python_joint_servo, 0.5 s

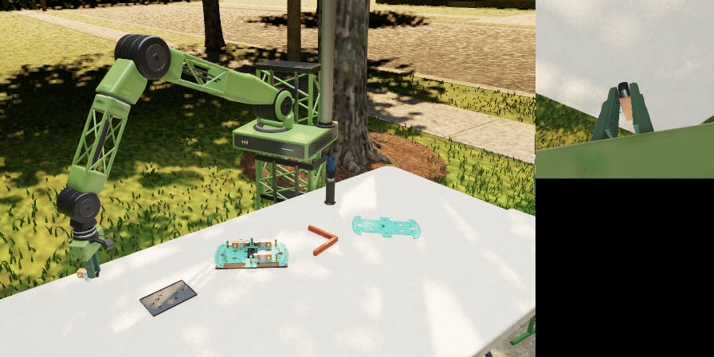R joints 6 62 85 1 33 61, 971 -102 840, 0 0 -100, 92 38 0, 18. Torso joints 786. Base. Camera 1646 923 1641, -78 -47 -41, -51 86 -2
arm.servo_j([0.113, 1.087, 1.489, 0.012, 0.573, 1.063])
arm.gripper.move(0.018)
torso.move(0.786)
base.move(0.000, 0.000, 0.000)

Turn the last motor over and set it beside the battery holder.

arm.servo_j([0.113, 1.086, 1.491, 0.011, 0.572, 1.064])
arm.gripper.move(0.008)
base.move(-0.014, 0.006, 0.006)
